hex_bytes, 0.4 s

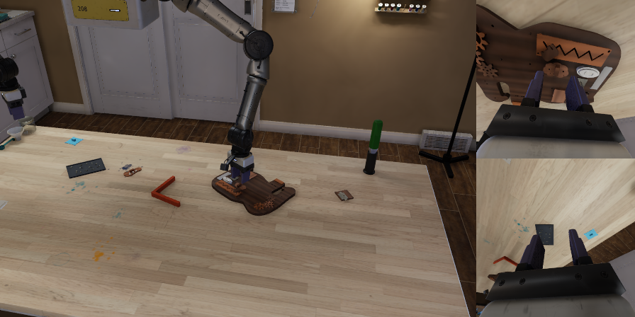R -847 742 1501, 0 100 0, -61 0 80, 44. L 5 956 1382, 0 100 -1, -69 1 72, 40. Base. Camera 1780, 0 53 85, 100 0 0

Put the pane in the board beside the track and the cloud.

8008008008008008008707FE8037F4800800800471800800800
